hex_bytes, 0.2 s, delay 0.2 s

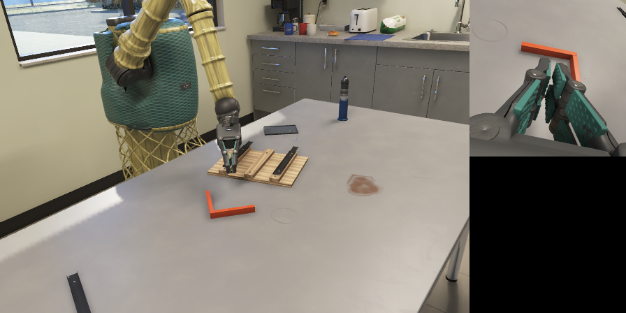R -44 521 1061, 2 54 -84, -100 0 -3, 6. Base. Camera 1374, -3 42 91, 100 6 0

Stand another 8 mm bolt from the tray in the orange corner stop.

8A58759E272291086AF44800800800
